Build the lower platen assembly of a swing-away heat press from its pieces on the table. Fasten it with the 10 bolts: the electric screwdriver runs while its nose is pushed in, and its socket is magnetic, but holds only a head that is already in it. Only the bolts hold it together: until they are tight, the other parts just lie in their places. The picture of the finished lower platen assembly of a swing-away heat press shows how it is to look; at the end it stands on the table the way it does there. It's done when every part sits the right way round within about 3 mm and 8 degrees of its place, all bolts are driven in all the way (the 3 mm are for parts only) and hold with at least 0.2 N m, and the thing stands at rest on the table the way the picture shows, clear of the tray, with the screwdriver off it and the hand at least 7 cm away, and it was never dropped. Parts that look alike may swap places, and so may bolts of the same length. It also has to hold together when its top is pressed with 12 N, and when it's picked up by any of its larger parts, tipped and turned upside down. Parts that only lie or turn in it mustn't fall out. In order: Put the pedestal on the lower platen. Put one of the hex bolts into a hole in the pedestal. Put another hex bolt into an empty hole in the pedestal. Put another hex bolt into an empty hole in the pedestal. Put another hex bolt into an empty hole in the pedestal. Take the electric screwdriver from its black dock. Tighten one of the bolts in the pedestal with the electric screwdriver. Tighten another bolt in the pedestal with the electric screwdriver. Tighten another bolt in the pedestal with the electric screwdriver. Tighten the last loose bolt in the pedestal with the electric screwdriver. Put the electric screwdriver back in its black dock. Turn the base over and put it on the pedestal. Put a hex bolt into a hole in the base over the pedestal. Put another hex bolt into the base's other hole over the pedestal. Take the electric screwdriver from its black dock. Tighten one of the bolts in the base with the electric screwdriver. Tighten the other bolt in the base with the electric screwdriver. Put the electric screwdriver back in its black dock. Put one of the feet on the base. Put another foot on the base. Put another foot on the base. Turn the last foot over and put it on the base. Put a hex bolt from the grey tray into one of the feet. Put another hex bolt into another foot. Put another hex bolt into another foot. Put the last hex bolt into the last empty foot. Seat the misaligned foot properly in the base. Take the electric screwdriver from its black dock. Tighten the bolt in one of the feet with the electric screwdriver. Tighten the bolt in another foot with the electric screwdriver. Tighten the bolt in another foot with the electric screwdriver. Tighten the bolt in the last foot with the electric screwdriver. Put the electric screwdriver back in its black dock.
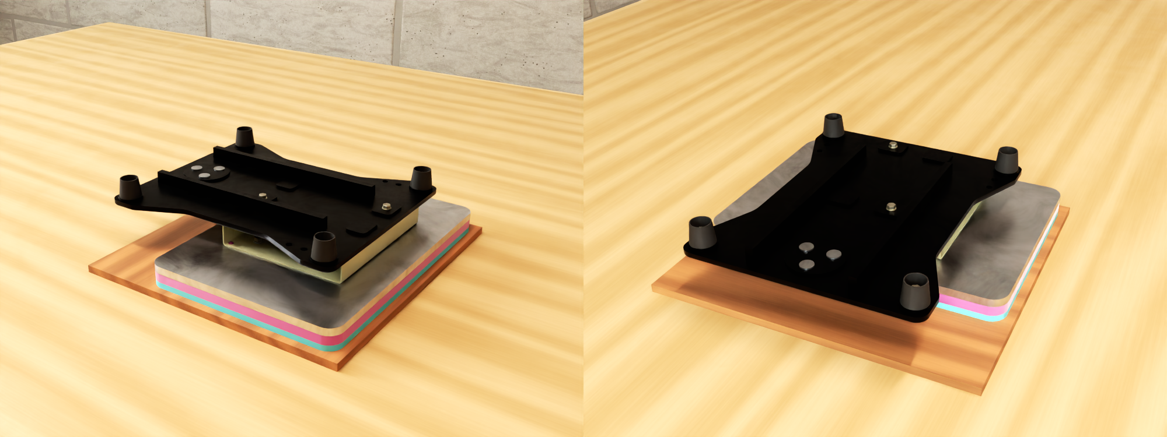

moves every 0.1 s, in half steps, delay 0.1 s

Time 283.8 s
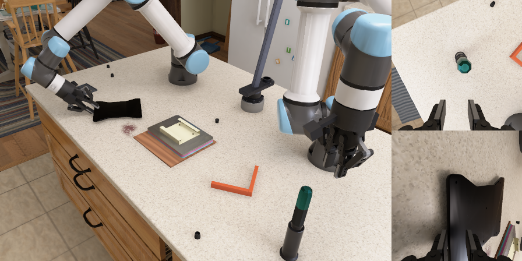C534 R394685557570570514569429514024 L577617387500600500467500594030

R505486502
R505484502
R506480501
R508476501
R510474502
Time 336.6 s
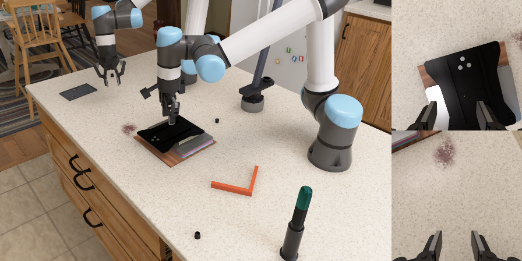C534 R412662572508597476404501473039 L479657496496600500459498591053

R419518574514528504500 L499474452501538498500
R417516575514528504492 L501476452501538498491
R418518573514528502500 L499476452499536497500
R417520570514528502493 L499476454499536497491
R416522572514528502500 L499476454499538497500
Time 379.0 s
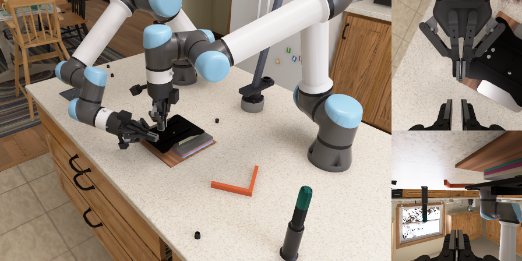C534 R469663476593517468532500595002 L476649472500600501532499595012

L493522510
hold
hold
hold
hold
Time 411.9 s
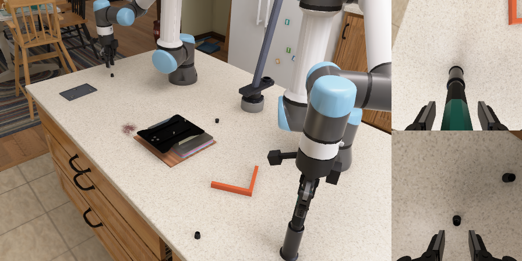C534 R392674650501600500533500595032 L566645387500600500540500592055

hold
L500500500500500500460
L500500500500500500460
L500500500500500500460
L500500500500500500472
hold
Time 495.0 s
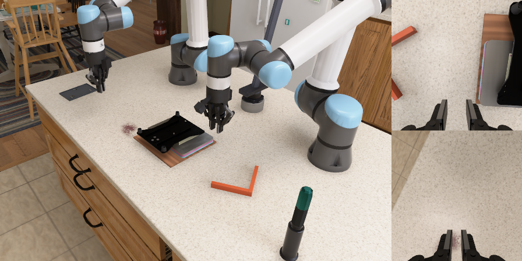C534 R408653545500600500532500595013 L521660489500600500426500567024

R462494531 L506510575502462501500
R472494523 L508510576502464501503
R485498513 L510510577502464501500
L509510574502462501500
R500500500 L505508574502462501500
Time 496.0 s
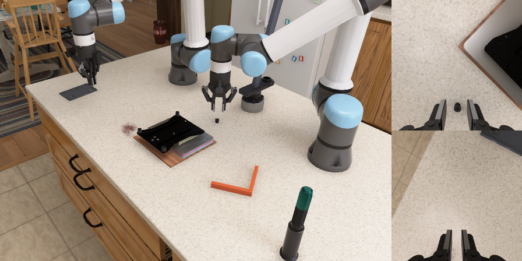C534 R399651554500600501532499595012 L525665530500600500400500502028

L503522554502474501500
L501532538502482501500
L501536518502490501500
L499534502
L499520497
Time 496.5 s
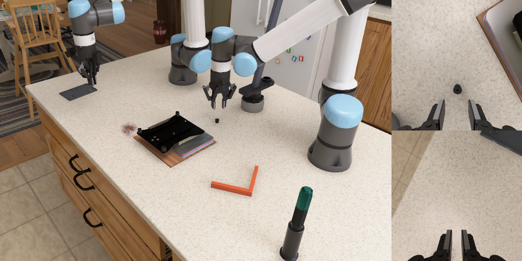C534 R399652554500600501532499595012 L526672543500600500402500481032

L501506498500500500500
L500500500
hold
hold
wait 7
L500506500
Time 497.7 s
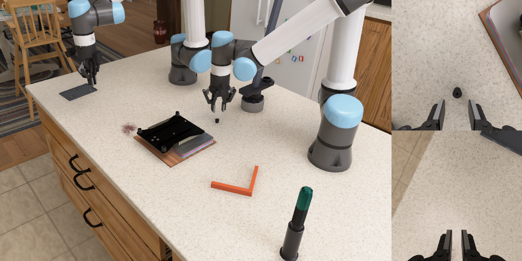C534 R399652554500600501532499595012 L526674542500600500402500481032

L499522502
L497536503
L497540501
L500534500
L502526501
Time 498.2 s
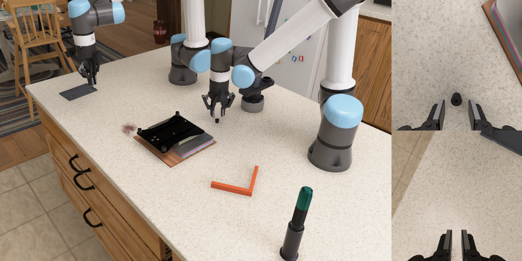C534 R399651554500600501532499595012 L525682543500600500402500481032

L500518500
L500510500
L500506500
hold
hold
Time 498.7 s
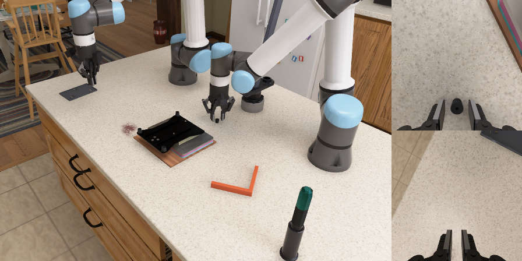C534 R399652554500600501532499595012 L525686543500600500402500481032

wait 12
R502500501499502497500 L500500500500500500485
R506500501497502492500
R510500502496504485504 L500500500500500500481
R514498502493506477500 L500502500500500500492
R518496504491506472500
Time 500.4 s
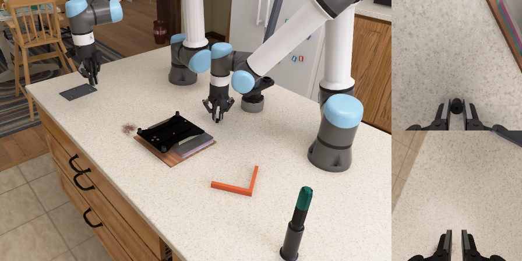C534 R401652554508600498534499594017 L525685543500600500402500481016

R521494503488506468500
R523496503487508466500
R521496503487508466500
R521494503485508465500 L500494500
R521494503485508465500 L500476500
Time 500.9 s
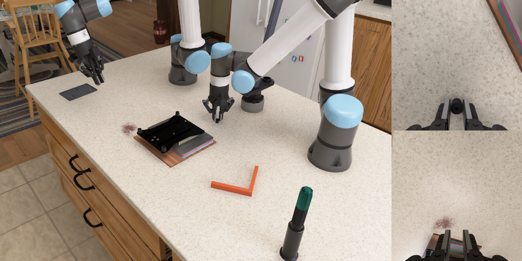C534 R406650554535592485541499591016 L526685543500600500402500481016

R521496503485508465505 L497452501
R522494501484508467500 L492430499504498500500
R522494501484508467497 L480420496508494501500
R521494503482508466500 L458424490518488504500
R521494503482508466500 L442438488526484505500
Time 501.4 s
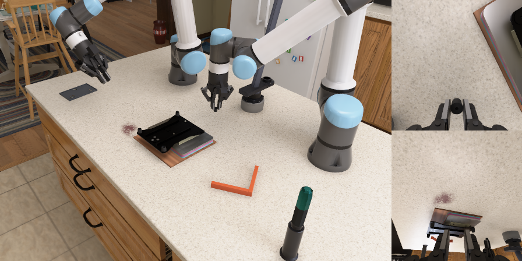C534 R413649555559574469547499588020 L522669542498600505403499478016

R522494501482508466500 L434454486530482507500
R522496501482508466500 L428464486530480511500
R521494503481506468500 L427468487529480513500
R518494504481508470503 L429468488529480513500
R519494502479508469500 L431468487528480515500
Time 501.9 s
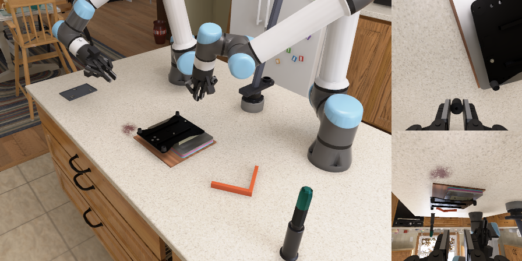C534 R418647555574548453554500584020 L504658539487594530408500461016

R519494502480508467503 L432468485530480517500
R519492502479506469500 L433468488530480517500
R518492504479506469500 L433468488528480517500
R518494504479508469500 L431468487527480518500
R519494502478508471503 L429470486526480520500
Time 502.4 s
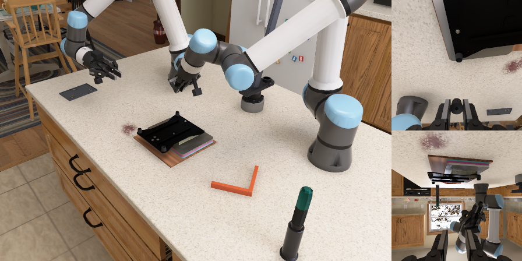C534 R424645556579515441560500580024 L485648536467581549417500444016

R521494503478506471500 L428468486525478522500
R524494500476506470500 L428466484525478522500
R530496491478506471500 L430464485524480524500
R536498479479504473500 L430468491524480526500
R542502470481502479500 L432478505524484526500
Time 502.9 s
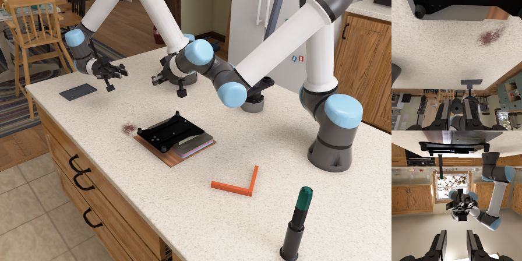C534 R431643554575482436565500576027 L465639532444560557429500430016

R542504470486500483500 L435492518522488525500
R535504474489500486500 L441506529520494524500
R524502480491498490500 L452516534517498521500
R511502490 L466516529512498516500
L478512521509500510500
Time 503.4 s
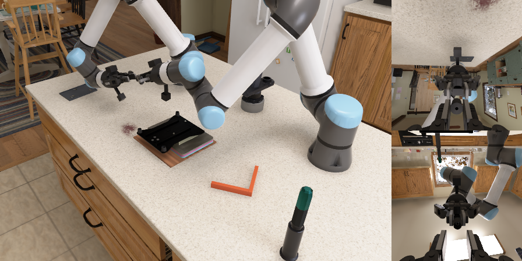C534 R439644547571466439565500576027 L450639538431539561434500425016

L488508512
hold
hold
hold
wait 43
R508498497
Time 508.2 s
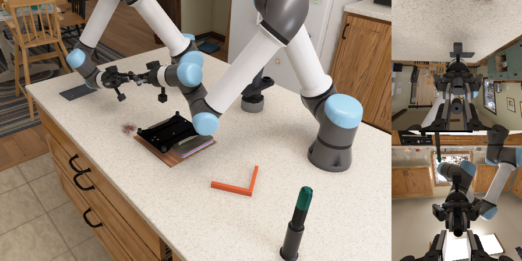C534 R439644547571466439565500576027 L448640540430535562434500425016

R517494492
R517494490
R512496492
R507496494
R504498495
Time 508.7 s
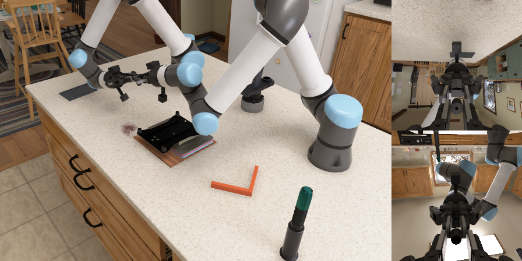C534 R442643545571465439565500576027 L448640540430535562434500425016

hold
R500500500500500500484
hold
hold
R500500500500500500495
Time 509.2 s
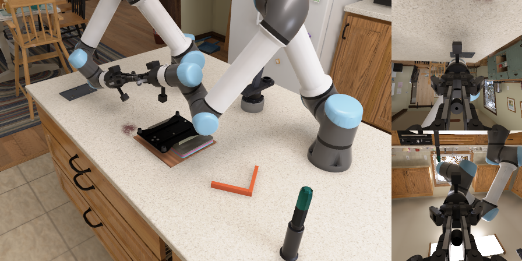C534 R443642545571466439565500576014 L448640540430535562434500425016

hold
R502500501500500500495
hold
hold
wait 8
L500500500500498500514
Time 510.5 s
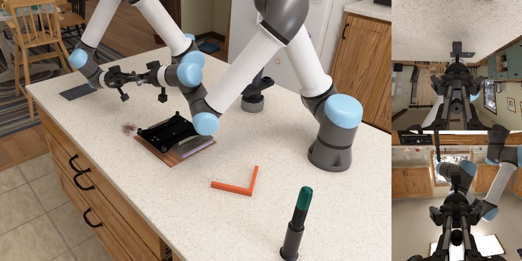C534 R443643545571466439565500576014 L448640540430535562434500425016

L500500500500498500511
L500500500499500502504
hold
hold
L508496492
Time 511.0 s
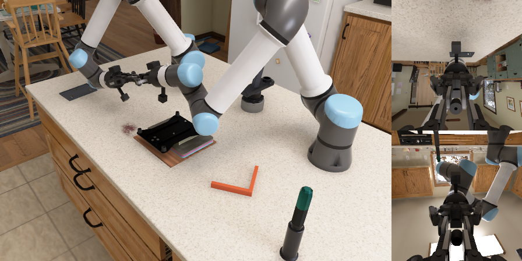C534 R443642545571466439565500576014 L448640540429534562434499425028

L521490481
L538484469501500498500
L551482459498502495503
R497498497503500503500 L557488444492506492503
R494498493507500510500 L561496435488510488495
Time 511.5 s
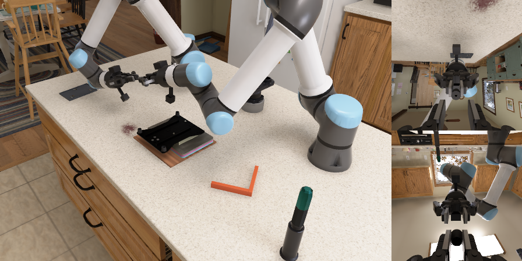C534 R443643545571466439565500576014 L457637532430536562434500425031

R490496489512500516500 L561504431486512483500
R485498485519500521500 L558510432483514479500
R481496483523500528500 L557514431481516479500
R481496483525502528500 L559512430478516480497
R482494481526502531500 L563514427477516479500
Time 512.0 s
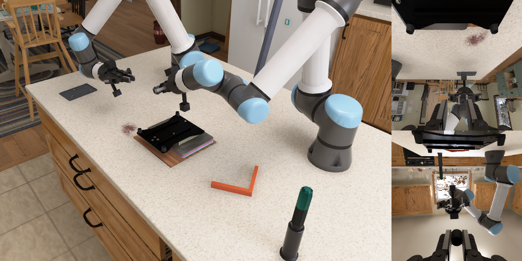C534 R439642541576489436565500576014 L472639513444554563425500433022

R480494480526502531500 L567516422475516478500
R487494481526502531500 L568514421473518477500
R500498480526502531500 L568512421472518479497
R523506477526502531500 L568512421472518479500
R548514475526502531500 L569512419469518480500
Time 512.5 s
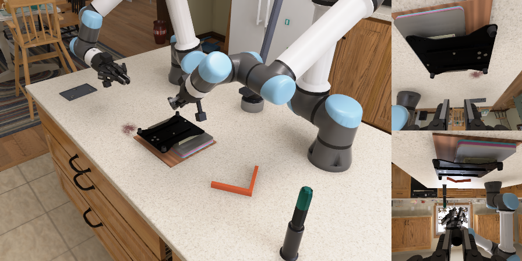C534 R436641536574524437565499576014 L490643492463575555416499445019

R570518474525502533500 L569512417469518480500
R581520475525502533500 L569514417470518483497
R586520474525502533500 L569514417470518483500
R588522473526502531500 L570516415469518482500
R588524473526502531500 L568514414468518484500
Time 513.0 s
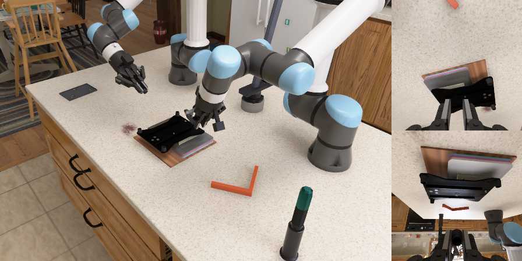C534 R455647528562558448565499576014 L508646469483591537409499459016

R587526477524502530500 L568514416469518486497
R587526475523500532500 L566514420468518488500
R585526472524500530500 L562512424470516489500
R585526472524500530500 L552510431472514490500
R586524474524500530500 L544508441475512491500
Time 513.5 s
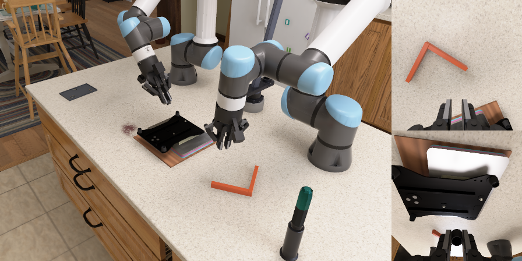C534 R478653520543583465565499576014 L525650447496599513403499474013

R584522473524500530500 L533506455481510494500
R586524474524500530500 L528506466486508496503
R586524474524500530500 L516504479490504498503
R586522474522500529500 L506502492495502498497
R568528480521500527500 L501500498498500499500
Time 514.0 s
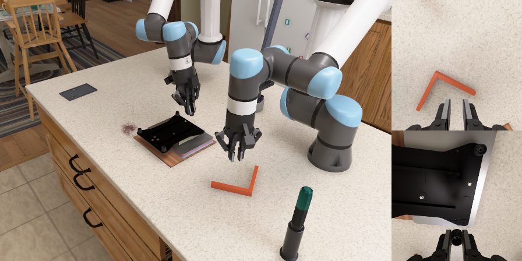C534 R500659513517598486566500575014 L532652438499600500402499481011

R541536487520500524500
R518544495514500517500
R505546498509500510500
R500542500505500504500
R500532500
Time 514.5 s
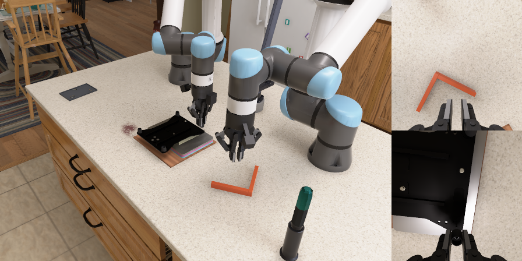C534 R508670510500600500566500575014 L533652438499600500402499481011

R500520500
hold
hold
hold
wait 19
R497504501
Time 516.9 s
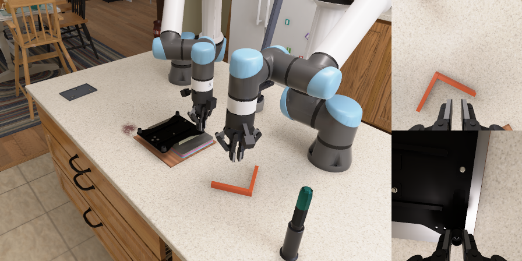C534 R508674510500600500566500575014 L532652438499600500402499481011

hold
R497504501
hold
R500502500
hold
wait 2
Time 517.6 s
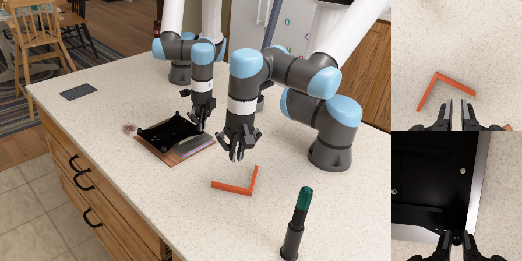C534 R508674510500600501566500575014 L532652438499600500402499481011

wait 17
R500502500498500499500
R500502500495500496500
hold
hold
hold
hold
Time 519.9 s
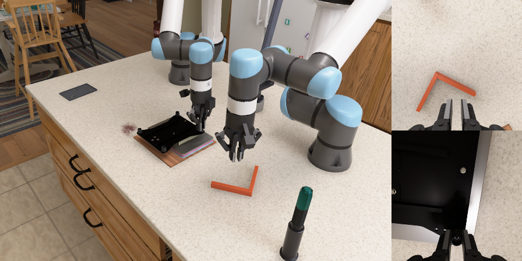C534 R508674510502600499566500575014 L532652438499600500402499481011

hold
hold
hold
hold
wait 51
R501502498500500500514
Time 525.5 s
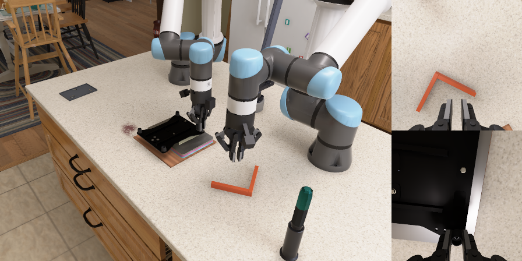C534 R508674510502600499566500575014 L532652438499600500402499481011

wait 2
R500500500
hold
R500500500
hold
R500486500
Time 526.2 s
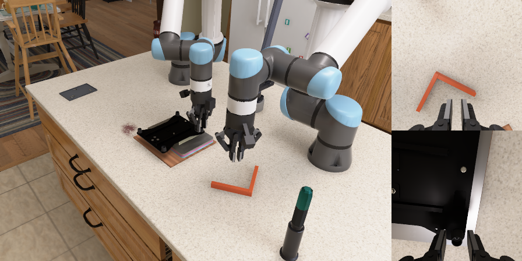C534 R508674510502600499566500575028 L532652438499600500402499481011

R500466500500500500503
R484452511500498500503
R464448523500496500496
R439466539500494500500
R420490552502492501500
